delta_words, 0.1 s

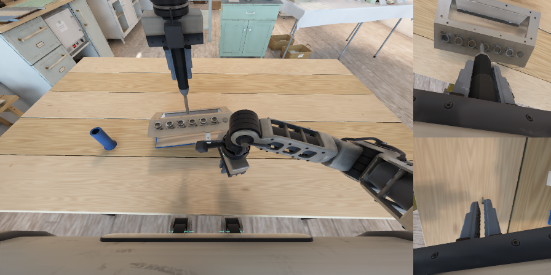R 57 437 183, -10 99 -1, -27 -2 96, 8. L -64 201 341, 0 100 0, 99 0 13, 28. Base. Head 0 55. Camera 490, 0 82 57, 100 0 0

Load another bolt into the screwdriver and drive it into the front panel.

R left 8 down 7 tipnear 1 cw 9 tipright 3 open 1 L up 1 close 28 B500500500
